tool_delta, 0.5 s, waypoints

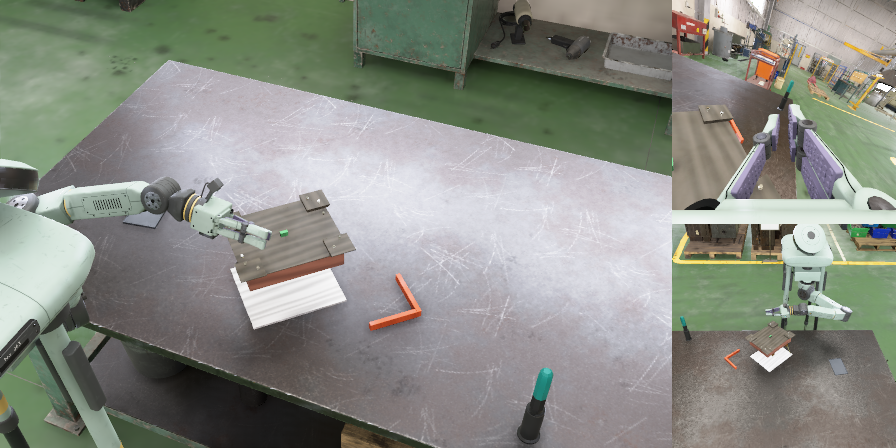R -174 1146 1174, 91 14 -39, -32 -37 -88, 11. Base. Camera 1448, -1 69 73, 100 1 0

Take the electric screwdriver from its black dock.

R500500501 B500419500
